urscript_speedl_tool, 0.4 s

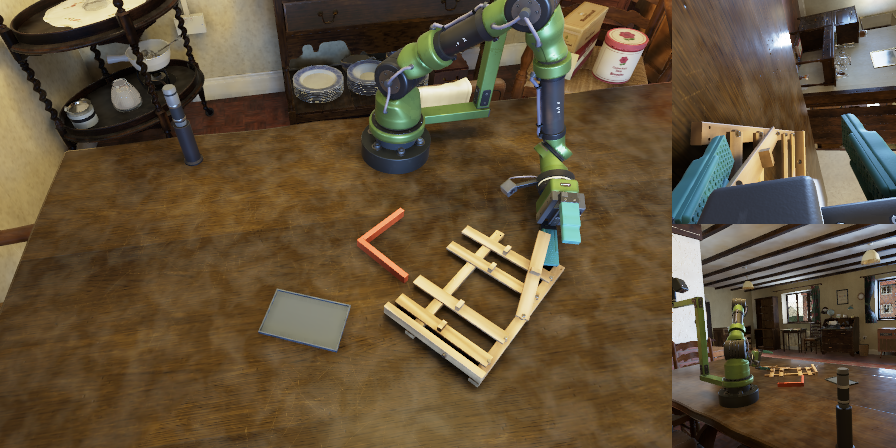R 385 673 528, -16 26 -95, -4 -97 -26, 94. Camera 1508, -3 74 67, 100 4 0

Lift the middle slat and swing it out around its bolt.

speedl(in_tool([-0.001, 0.004, -0.004, -0.05, 0.00, -0.01]), a=5)
rq_move(0)
